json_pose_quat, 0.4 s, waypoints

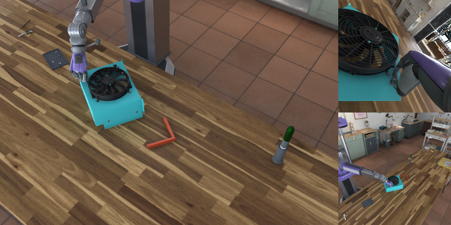R 719 361 136, 0 0 -100, 78 62 0, 0, tips 18 42 103, 20 52 102, 7 33 74, -8 29 67, -17 31 59. Base. Camera 1449 1380 1344, -51 -37 -77, -59 81 0
{"arm": {"position": [0.719, 0.361, 0.136], "rotation": [0.001, 0.435, 0.900, 0.000], "gripper": 0.000, "thumb": [0.018, 0.042, 0.103], "index": [0.020, 0.052, 0.102], "middle": [0.007, 0.033, 0.074], "ring": [-0.008, 0.029, 0.067], "little": [-0.017, 0.031, 0.059]}, "base": [0.000, 0.000, 0.000]}

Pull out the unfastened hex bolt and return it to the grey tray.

{"arm": {"position": [0.718, 0.362, 0.139], "rotation": [0.000, 0.430, 0.903, 0.001], "thumb": [0.018, 0.045, 0.101], "index": [0.021, 0.049, 0.100], "ring": [-0.009, 0.029, 0.066], "little": [-0.016, 0.031, 0.060]}}
